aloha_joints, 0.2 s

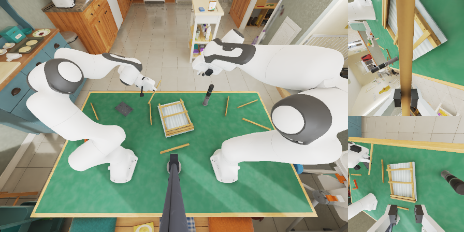R joints 12 -15 2 133 29 52 -10, 533 -182 1130, 11 41 -90, 17 -90 -39, 27. L joints -44 29 54 126 41 50 -52, 564 160 944, -19 -78 -60, 40 49 -77, 14. Head 0 60. Camera -94 0 1656, 50 0 -87, 0 -100 0
[-0.760, 0.502, 0.946, 2.195, 0.707, 0.881, -0.902, 0.18, 0.218, -0.257, 0.037, 2.330, 0.503, 0.908, -0.175, 0.34, -0.001, 1.048]

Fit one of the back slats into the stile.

[-0.802, 0.643, 1.011, 2.134, 0.803, 0.967, -1.028, 0.00, 0.317, -0.218, -0.006, 2.397, 0.850, 0.759, -0.483, 0.34, -0.002, 1.049]
